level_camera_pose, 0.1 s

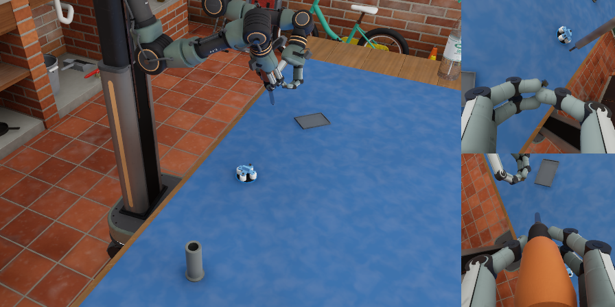R 116 639 1182, 19 87 45, 66 23 -72, 21, tips 0 -19 145, 12 20 146, -12 18 146. L 193 758 1345, -27 76 -60, -83 -50 -26, 0, tips 0 6 129, 12 -5 130, -12 -4 130. Base. Camera 924, 1 61 79, 100 -1 0
R529660546519587545566523428021t500500500i500500500m500500500 L548689586473576440417450474000t500500500i500500500m500500500 B500500500

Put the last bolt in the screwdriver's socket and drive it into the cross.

R521667537513595528565513425006t500523489i500479491m500482493 Lt500498498i500503499m500501499
